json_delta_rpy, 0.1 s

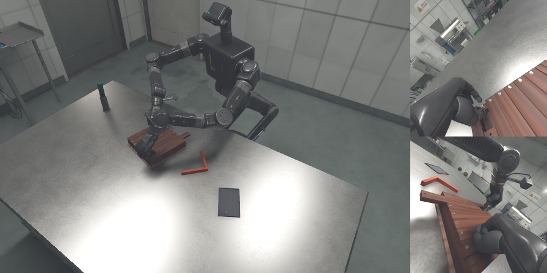R 572 75 37, 22 28 -93, 60 71 36, 0, tips 34 68 98, 21 43 63, 5 40 64, -10 38 59, -22 37 55. L 721 220 55, 0 0 -100, -100 -9 0, 5, tips 15 -32 124, 16 -61 125, 6 -44 75, -10 -40 66, -21 -39 60. Base. Camera 1042 1152 1059, -43 -59 -68, -81 59 1

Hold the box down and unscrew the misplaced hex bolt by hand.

{"left": {"position": {"x": -1.7, "y": -2.3, "z": 5.3}, "grip": 0.12, "thumb": {"thumb_x": 0.0, "thumb_y": 2.0, "thumb_z": 0.0}, "index": {"index_x": 0.0, "index_y": -2.0, "index_z": 0.0}}}
